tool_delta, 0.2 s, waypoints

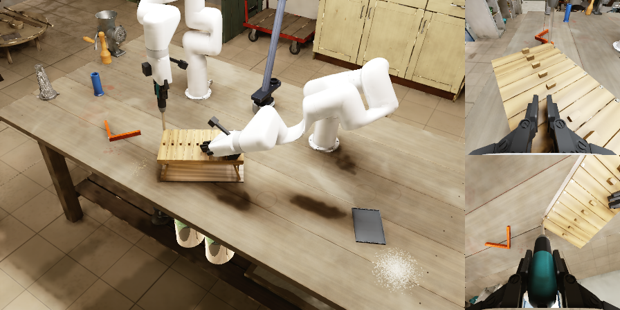R -255 834 1318, -3 100 0, 52 2 -85, 31. L -85 986 1188, -75 49 45, 51 0 86, 12. Camera 1126, 0 65 76, 100 0 0

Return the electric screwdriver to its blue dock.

R502499509500501500469 L495501502500499499501
